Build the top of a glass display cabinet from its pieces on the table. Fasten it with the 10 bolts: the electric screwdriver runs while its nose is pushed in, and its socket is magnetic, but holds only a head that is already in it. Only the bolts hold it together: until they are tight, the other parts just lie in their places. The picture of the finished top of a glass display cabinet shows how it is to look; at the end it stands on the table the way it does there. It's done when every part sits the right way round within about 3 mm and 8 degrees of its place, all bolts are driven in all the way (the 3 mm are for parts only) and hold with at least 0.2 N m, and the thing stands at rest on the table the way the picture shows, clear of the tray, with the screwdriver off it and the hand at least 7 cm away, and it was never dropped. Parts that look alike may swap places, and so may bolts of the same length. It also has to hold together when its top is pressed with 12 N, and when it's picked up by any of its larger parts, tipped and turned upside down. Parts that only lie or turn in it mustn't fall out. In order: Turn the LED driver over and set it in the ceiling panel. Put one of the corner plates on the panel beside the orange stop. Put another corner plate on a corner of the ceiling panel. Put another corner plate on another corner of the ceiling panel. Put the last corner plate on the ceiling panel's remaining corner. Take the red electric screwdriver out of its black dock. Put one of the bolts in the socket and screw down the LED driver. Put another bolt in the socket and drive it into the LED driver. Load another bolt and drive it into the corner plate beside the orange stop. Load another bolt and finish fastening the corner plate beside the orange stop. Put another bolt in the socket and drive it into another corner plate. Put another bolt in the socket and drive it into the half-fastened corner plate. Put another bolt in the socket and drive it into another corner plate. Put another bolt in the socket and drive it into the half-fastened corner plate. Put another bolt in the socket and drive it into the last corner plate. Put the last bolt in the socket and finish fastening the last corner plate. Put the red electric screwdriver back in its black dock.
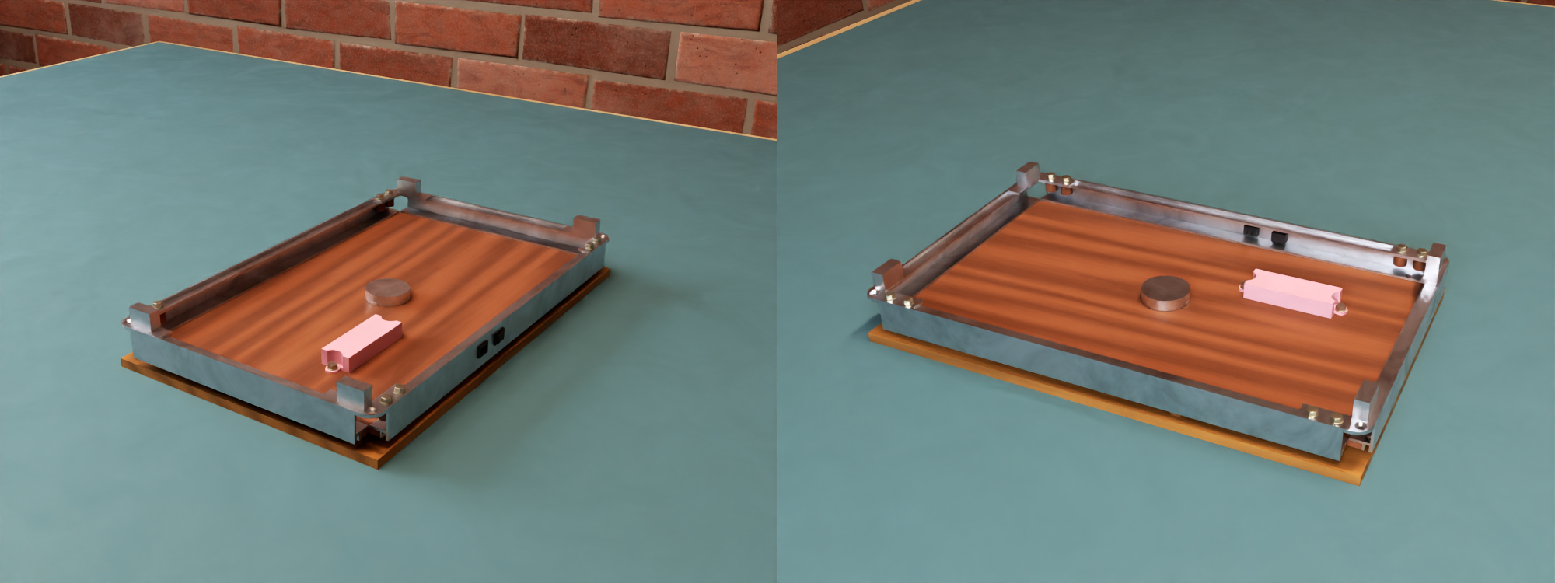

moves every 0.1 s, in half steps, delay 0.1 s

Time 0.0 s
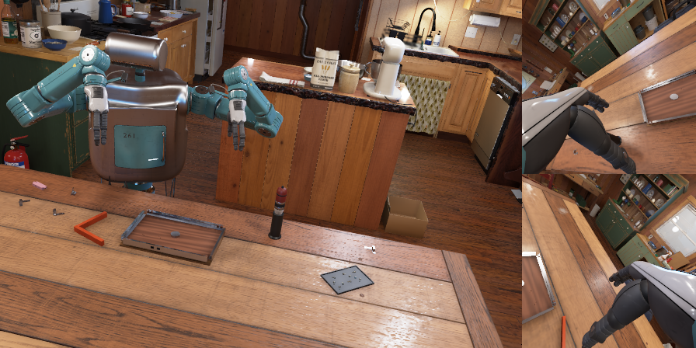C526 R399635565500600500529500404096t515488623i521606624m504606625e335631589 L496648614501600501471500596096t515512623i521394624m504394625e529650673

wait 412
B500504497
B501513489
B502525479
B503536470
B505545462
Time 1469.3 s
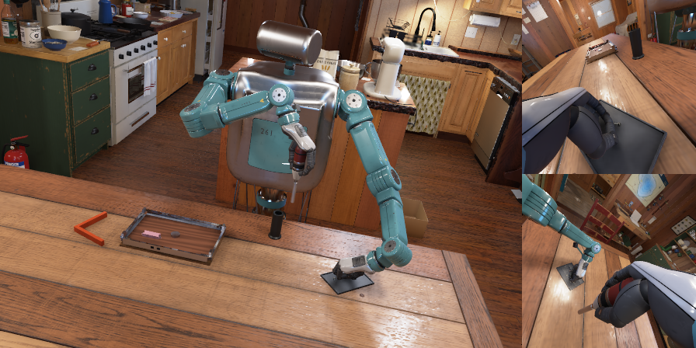C526 R548642556496600501571504430025t515526624i524566625m506566624e468623586 L599728543498594534600501502000t518460606i519449607m507455563e626660588

L500500500
hold
Ri497486495
hold
hold
hold
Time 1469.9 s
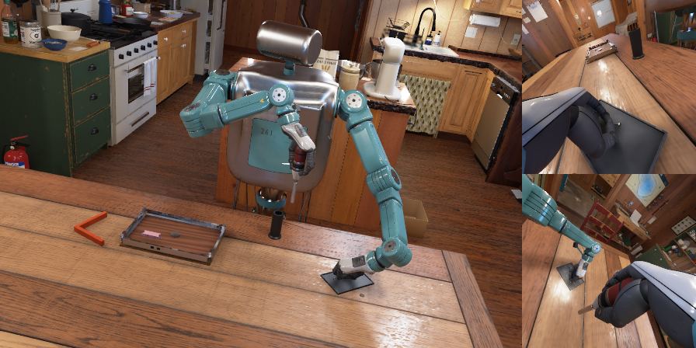C526 R548642556496600501571504430025t515526624i522566625m506566624e468623586 L599728543498594534600501502000t518459606i519449607m507455563e626660588

Ri499486496
hold
L501500501
L501498504
L501496510
L499496514
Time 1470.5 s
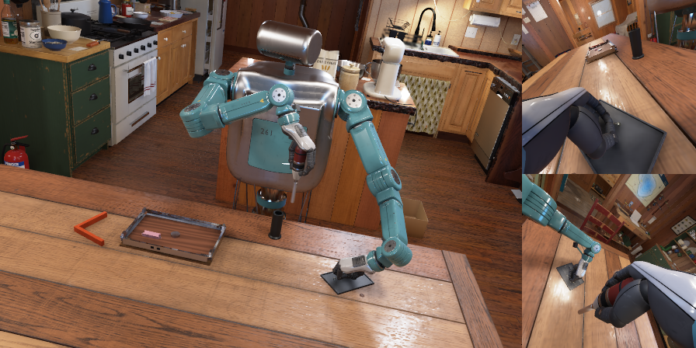C526 R548642556496600501571504430025t515526624i523566625m506566624e468623586 L599728543499594534600501502000t518459606i519449607m507455563e627661589

L499498514
L499500514
L499500511
hold
L500496500
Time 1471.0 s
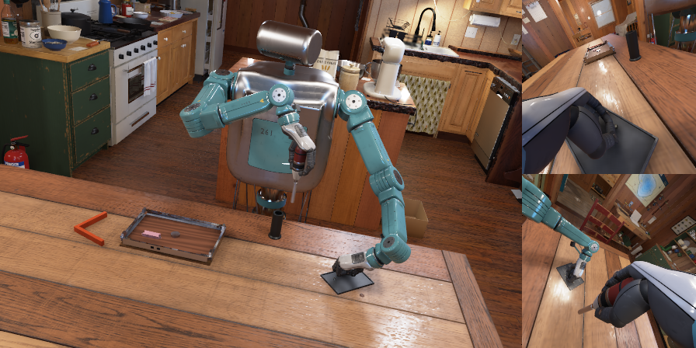C526 R548642556496600501571504430025t515526624i523566625m506566624e468623586 L599728546499594534600501503000t518459606i519449607m507455563e631663593

L502486490t500498499i500501499m500501503
L504478483t500503500i499495500m500501504
L502480479500502497500t500506500i499491500m500500507
L501486480500502494500m500500505
L499490487
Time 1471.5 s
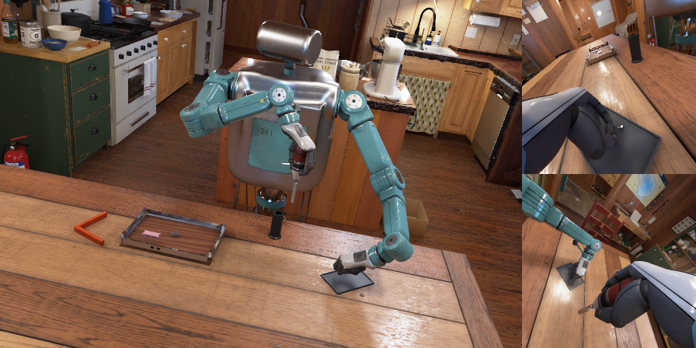C526 R548642556496600501571504430025t515526624i523566625m506566624e468623586 L599724543500594534600500502000t518463606i519443607m507456568e629660589

L500492497m499500502
Lm499500502
Lm500500502
Lm500500502
Lm500500502
Lm500500502
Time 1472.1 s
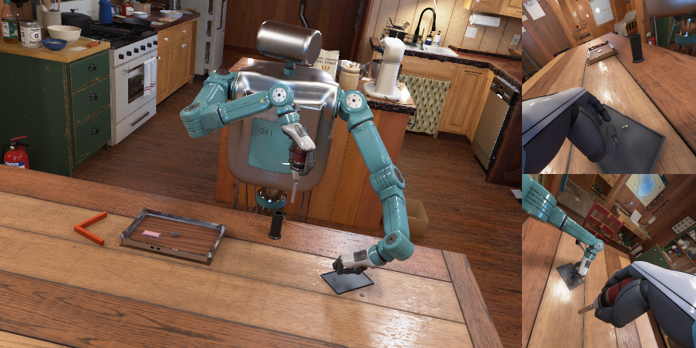C526 R548642556496600501571504430025t515526624i523566625m506566624e468623586 L599723542501594534600498502002t518466606i518440607m506456573e629660589

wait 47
L500502503500502500500
L501504507500504500500
L502506511
L502506511500502500500
L499506511500504500500
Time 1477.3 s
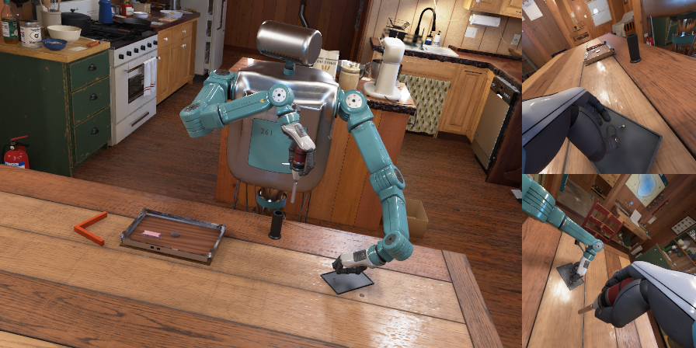C526 R548642556496600501571504430025t515526624i523566625m506566624e468623586 L600724544502594534600498500002t518466606i518440607m506456574e630660590

L498508510
L500508508
L501506507500502500500
L501506507
L500506506500502500500
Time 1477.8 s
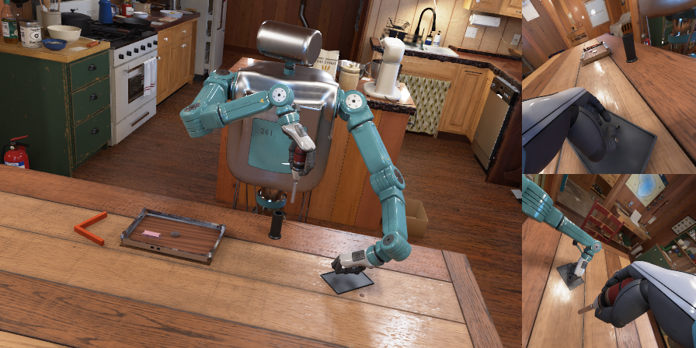C526 R548642556496600501571504430025t515526624i523566625m506566624e468623586 L600726546503594534600498497002t518466606i518440607m506456574e630661591

L498508504
L500508503
L500506503
L499504501
L499504501
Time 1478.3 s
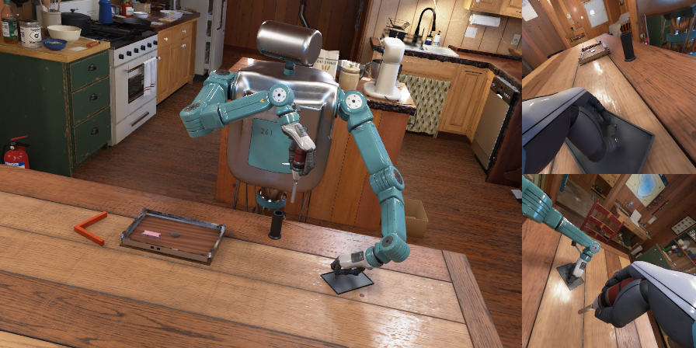C526 R548642556496600501571504430025t515526624i523566625m506566624e468623586 L600727547503594534600498497002t518466606i518440607m506456574e630662592

L500504500
Ri498485495 L500504500
L500504500
Rt503533487 L500504500
L500504500
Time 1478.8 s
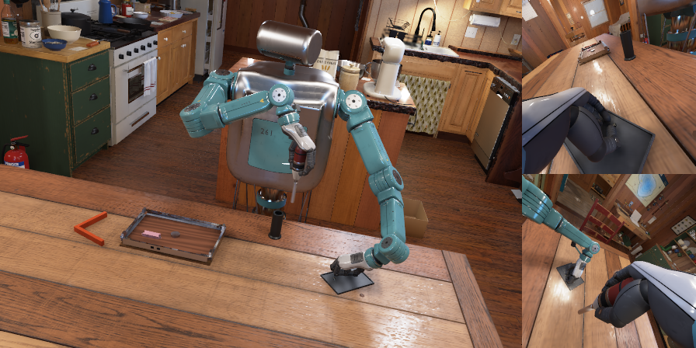C526 R548642556496600501571504430025t515526624i523566625m506566624e468623586 L599729547503594534600498497002t518466606i518440607m506456574e629662591

L500500500
Li500500501
hold
hold
hold
hold
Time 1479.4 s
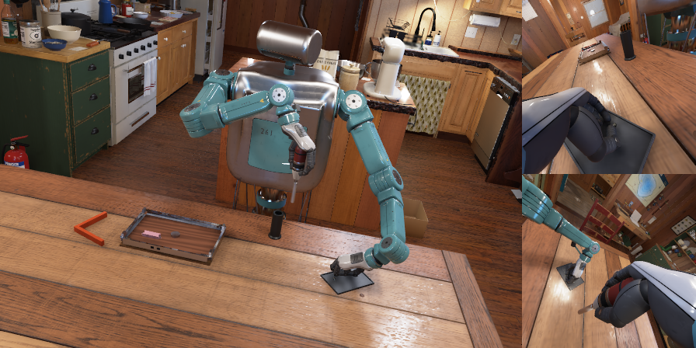C526 R548642556496600501571504430025t516526624i523566625m506566624e468623586 L599728547503594534600498497002t518466606i518440608m506456574e629662591

hold
Li499500500
L500502500
L500504500
L500506500
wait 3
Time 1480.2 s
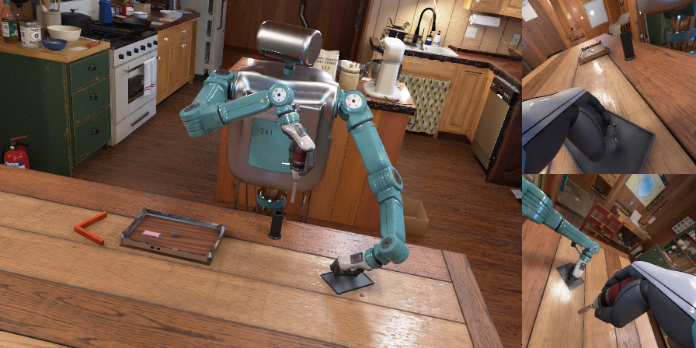C526 R548642556496600501571504430025t516526624i523566625m506566624e468623586 L599729547502594534600499497002t518465606i518441607m506456574e629662591

Li499500501
Lt499500501
Lt499496501i500504501
hold
Lt500496500i501505500
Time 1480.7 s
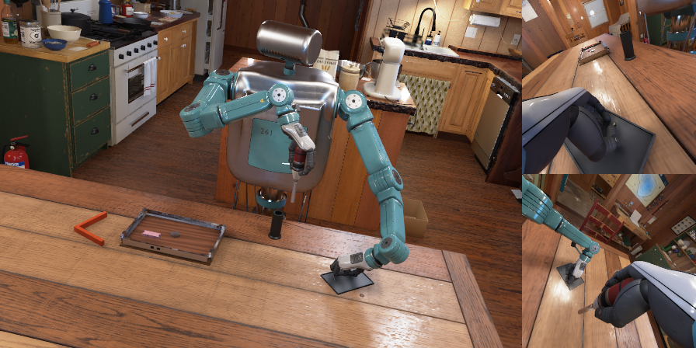C526 R548642556496600501571504430025t516526624i523566625m506566624e468623586 L599729547502594533600499497001t518465606i518441608m506456574e629662591

Li501505500
hold
Li500503500
Lt500501500i499500500
Lt500499499i500501499m500500498
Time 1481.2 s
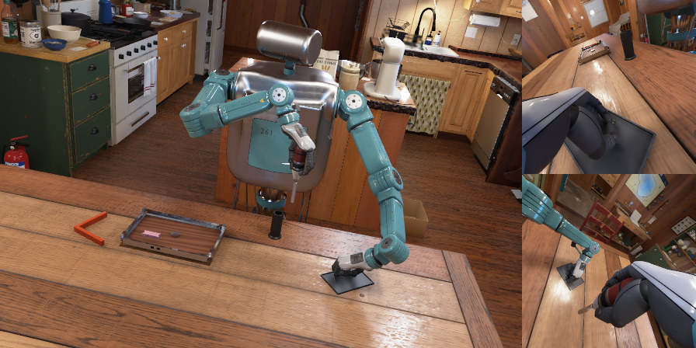C526 R548642556496600501571504430025t516526624i523566625m506566624e468623586 L599729547503594533600498497000t518461606i519448607m506456574e629662591

Lt500498499i500502499m500500497
Lt501496498i501504498m500500497
Li501504498m500500497
Lm500500497
Lt500496499m500500497
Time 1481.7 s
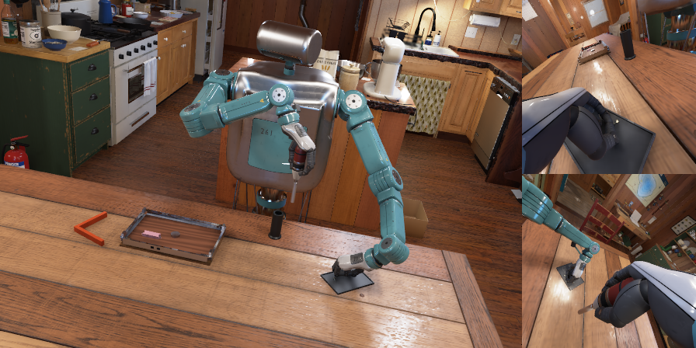C526 R548642556496600501571504430025t516526624i523566625m506566624e468623586 L599729547503594534600498497000t518460605i520449606m506456570e629662591

L500500500m500500497
L500498500m500500497
L499494501m500500497
L499488501t500496498i500504498m500500497
L499484501
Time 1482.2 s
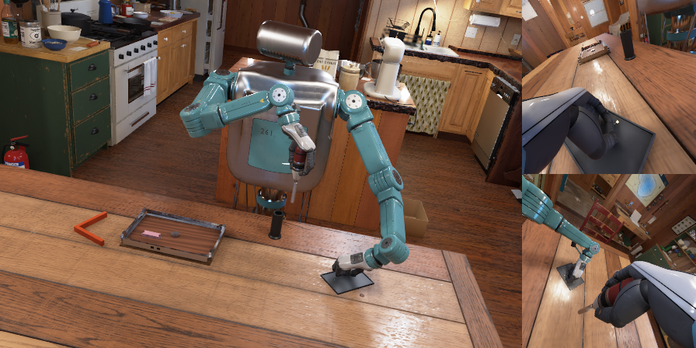C526 R548642556496600501571504430025t516526624i523566625m506566624e468623586 L599728547503594534600498497000t518460605i520449606m507456565e630662592

L500484500m500499498
L500490500
hold
hold
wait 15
L500496492t500498499i500502499m500500502
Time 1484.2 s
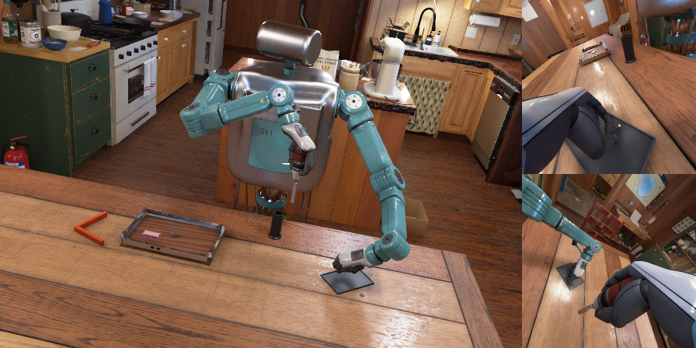C526 R548642556496600501571504430025t516526624i523566625m506566624e468623586 L599725547503594534600498497000t518460605i519449606m507455563e631662592

L500492482t500502500i499497500m500501505
L498490477t500505501i499492501m500500507
L498488477t500506501i499492501m500501508
L501490486t500504501
L500496494m500501504
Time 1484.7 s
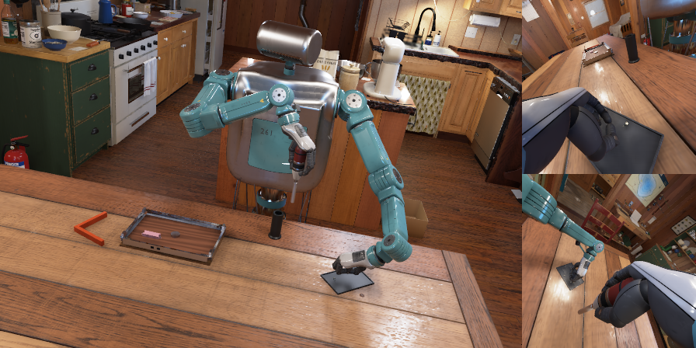C526 R548642556496600501571504430025t516526624i523566625m506566624e468623586 L599723542503594534600498497001t518465606i518442608m507456571e627659587

hold
hold
hold
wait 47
L500500503500498500500
L501502507500492500500
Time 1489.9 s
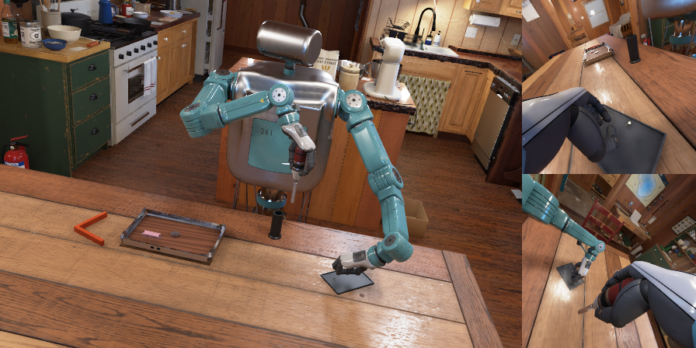C526 R548642556496600501571504430025t516526624i523566625m506566624e468623586 L599723542503594534600498497002t518465606i518440608m507457574e627659587

L501504510500486500500
L502506511500484500500
L502506511500484500500
L502506511500484500500
L504504510499484501500
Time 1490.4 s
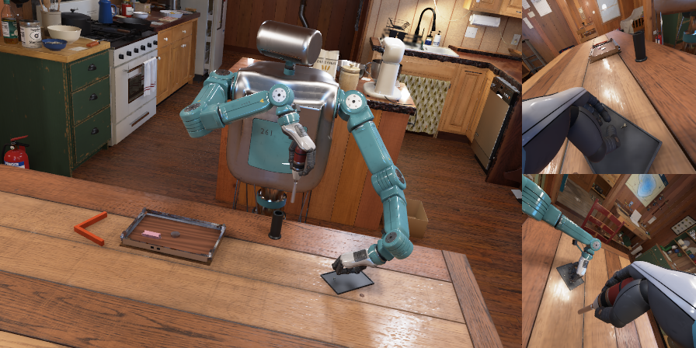C526 R548642556496600501571504430025t516526624i523566625m506566624e468623586 L599724544499594534600498509002t518465607i518440608m507457574e632662593

L501506510499486501500
L501506510500488500500
L501504510500488500500
L501504507500488500500
L501506507500490500500
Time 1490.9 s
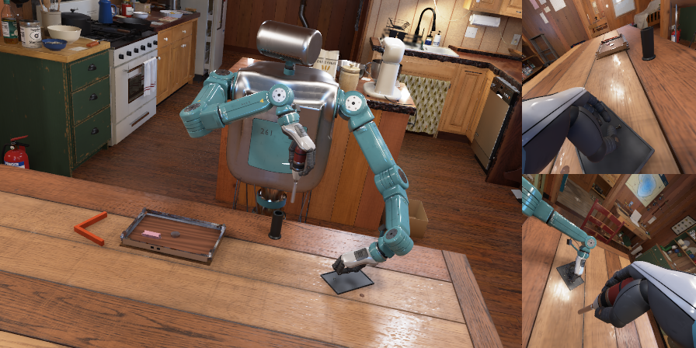C526 R548642556496600501571504430025t516526624i523566625m506566624e468623586 L599726547494594533598498522002t518465607i518440608m507457574e637664599

L500508506500492500500
L501508504
L500506503500496500500
L500506503
L500506503
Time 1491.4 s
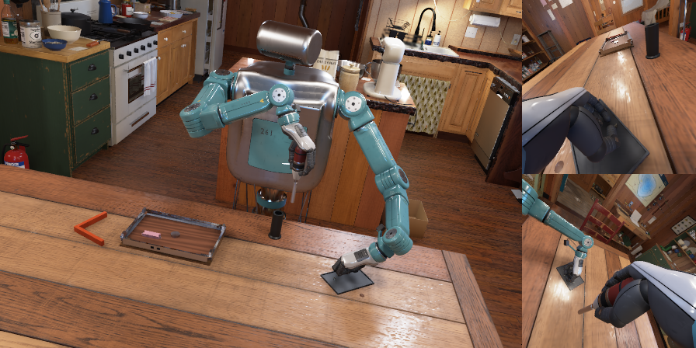C526 R548642556496600501571504430025t516526624i523566625m506566624e468623586 L599728548493594533596498527002t518465607i518440608m507457574e638665602

L500504500
L500504500
hold
L500502500
L500504500
hold
L500500500
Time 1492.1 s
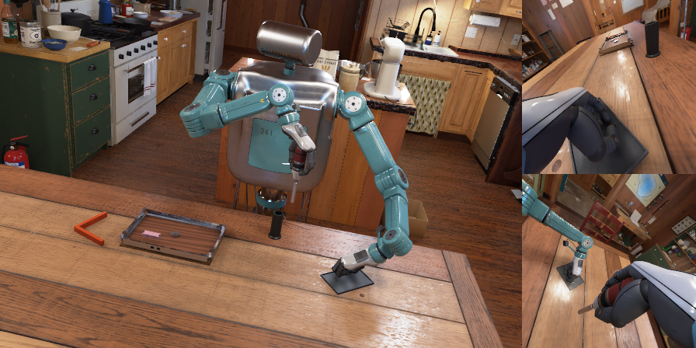C526 R548642556496600501571504430025t516526624i523566625m506566624e468623586 L599728548493594532596498527002t518465606i518441608m507457574e638666602

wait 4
Lt500501500
hold
hold
L501502501
L501504501
hold
hold
Lt500500501
hold
hold
L499504501t500497501i500503501
Lt499496500i500504500
Li500505500
Lt500498500i501505500
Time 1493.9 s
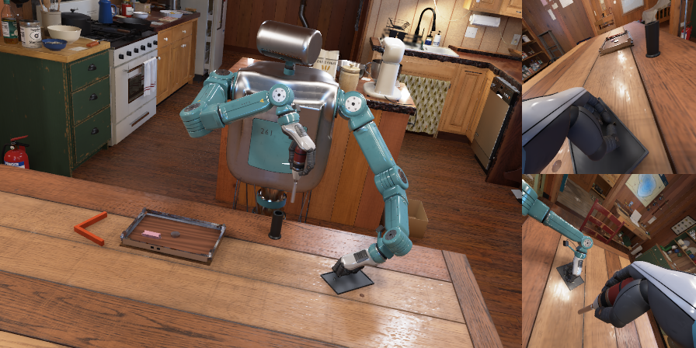C526 R548642556496600501571504430025t516526624i523566625m506566624e468623586 L599729548492594532596498527000t518463606i519443608m507457574e638666602

L501504501i501504500
Lt500499500i500504500
Lt500497500
Lt500501500i499500500
Lt500499499i500501499m500500499
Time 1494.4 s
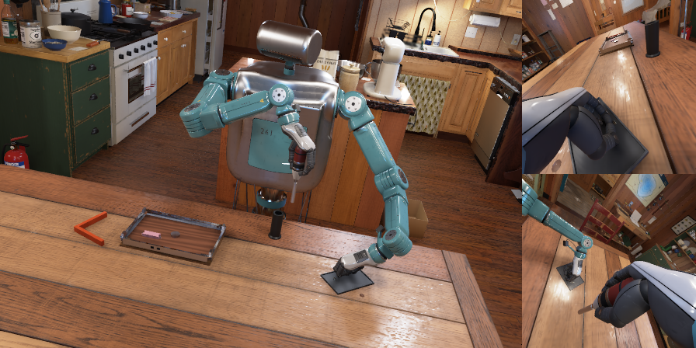C526 R548642556496600501571504430025t516526624i523566625m506566624e468623586 L599729548492594532596498527000t518461606i519448608m507457574e638666602

Lt501497498i501503498m500500497
Lt500496498i501505498
Lm500500497
Lt500495498m500500497
Lm500500497
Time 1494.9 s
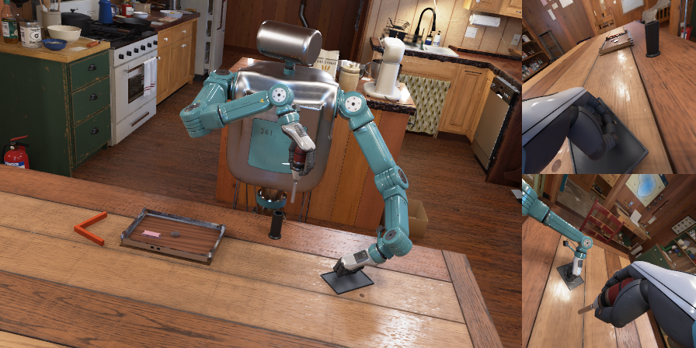C526 R548642556496600501571504430025t516526624i523566625m506566624e468623586 L599729548492594532596498527000t518461606i519448607m507457571e638666602

L501500501m500500497
L501496501m500500497
L499490501i501505497m500500497
L499486501m500500497
L499484501
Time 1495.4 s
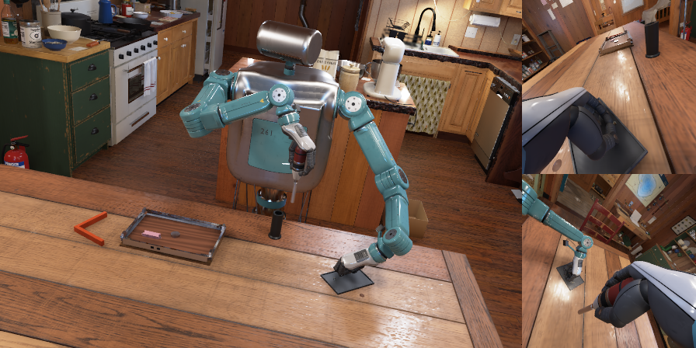C526 R548642556496600501571504430025t516526624i523566625m506566624e468623586 L599727548493594532596498527000t518461606i519448608m507457566e639665603

L500486500m500499498
hold
Lm500499499
Lm500499499
hold
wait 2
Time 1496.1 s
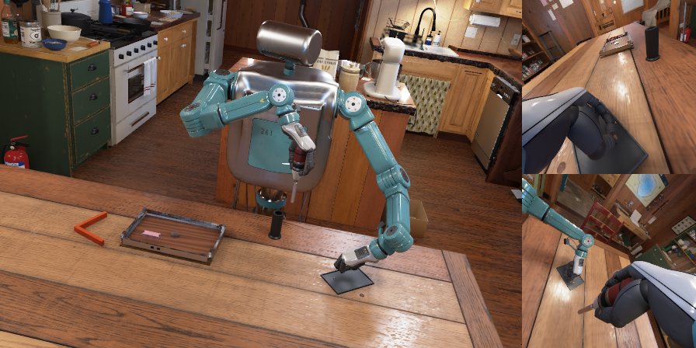C526 R548642556496600501571504430025t516526624i524566625m506566624e468623586 L599725548493594532596498527000t518461606i520448608m507455562e639665603

hold
hold
hold
hold
hold
hold
hold
hold
hold
hold
Rm500486494
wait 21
R503502503498502491500 L494484503504500502500
R507508510493506480500 L486460502511498503500
R509514513490508474500 L471442504521494508500
R512516511490510477500 L457438506533490513500
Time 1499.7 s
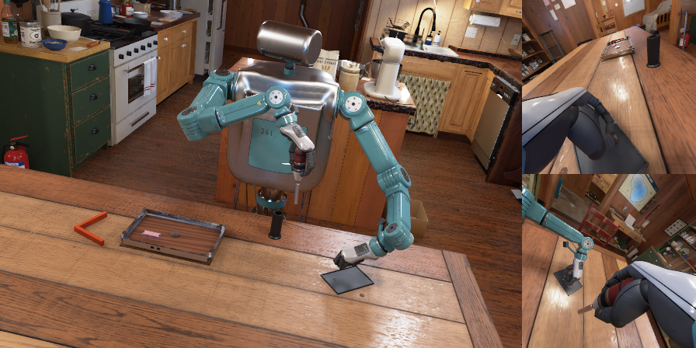C526 R550643557508600497568492427025t516526624i524566625m506566624e464629588 L596718549489591540596499529000t518461606i520448608m507455562e639664601

R512520505492510485500 L443440508546488518500
R511524498496506493500 L434440508555486523500
R509520495497502497500 L429442511564484526500
L426444513568484528500
L427446515571482528500
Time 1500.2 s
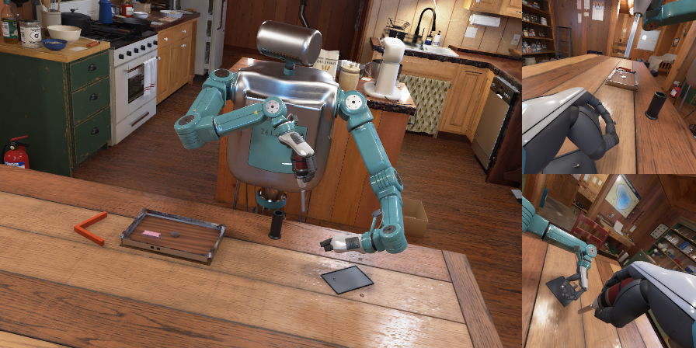C526 R553648557515599492564484425025t516526624i524566625m506566624e463635589 L580702552468562572592500540000t518461606i520448608m507455562e631664594

L429448513571482528500
L434454511568482528500
L441462510565484527500
L450472507557486524500
L457480506547488519500t501496498
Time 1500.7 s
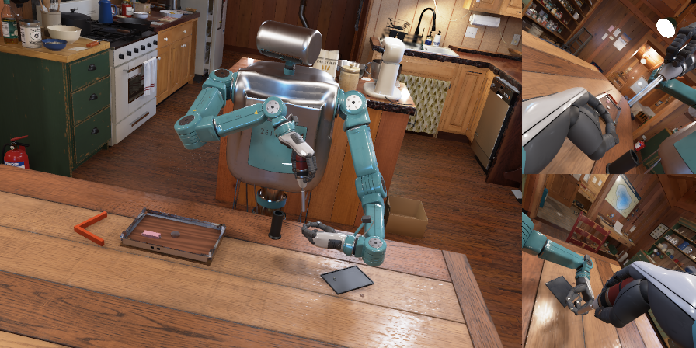C526 R553648557515599492564484425025t516526624i524566625m506566624e463635589 L562688556448500585585493552000t518461606i520449608m507455562e619670594

L471486504533492513500
L487494504
hold
L500500500500498500500
hold
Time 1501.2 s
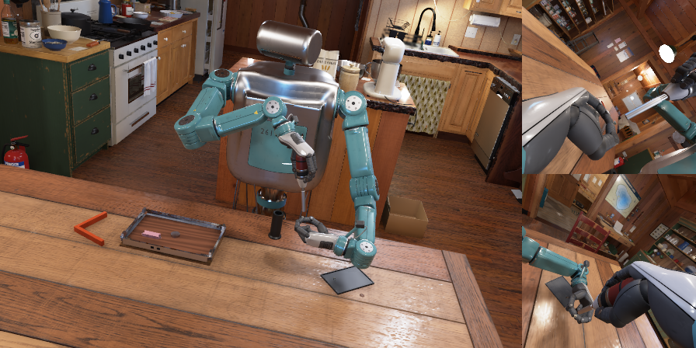C526 R553648557515599492564484425025t516526624i524566625m506566624e463635589 L557684556444480581583489555000t518461606i520449608m507455562e615674598

hold
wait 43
Rt504533487
hold
hold
hold
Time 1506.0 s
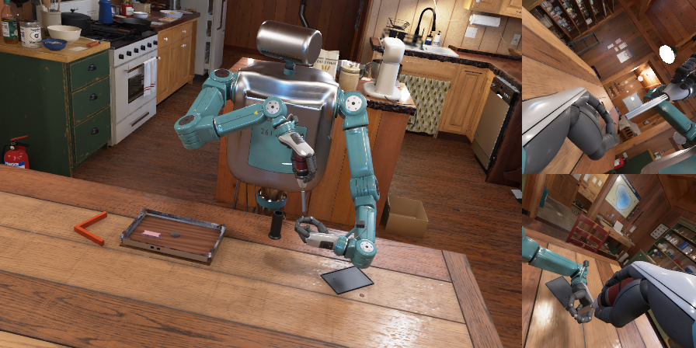C526 R553648557515599492564484425025t516526624i524566625m506566624e463635589 L557684556444480580583489555000t518461606i520449608m507455562e615674598

hold
Rt502533487
hold
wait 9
Lt502496498
hold
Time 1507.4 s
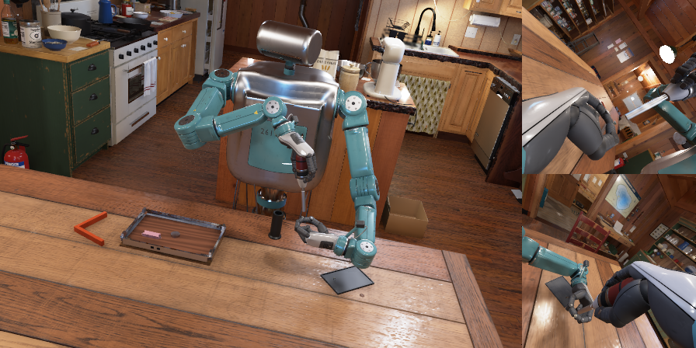C526 R553648557515599492564484425025t516526624i524566625m506566624e463635589 L557684556444480580583489555000t518461606i520449608m507455562e615674598

hold
L500496500
L501490499
L503486497
L503486497
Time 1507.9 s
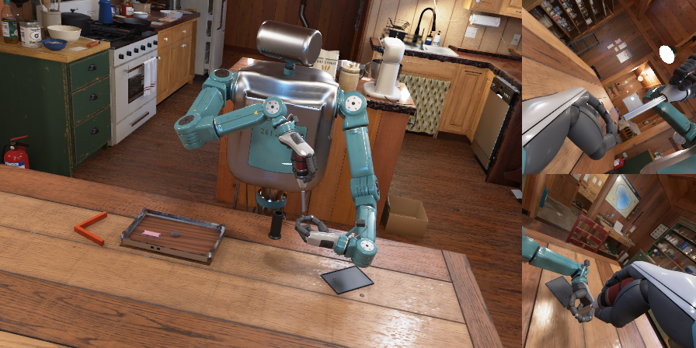C526 R553648557515599492564484425025t516526624i524566625m506566624e463635589 L557683556444480580583489555000t519461606i520449608m507455562e616674598

L501486499t500495498
L501486499
L501488499
L501492499
L501496499e509496498
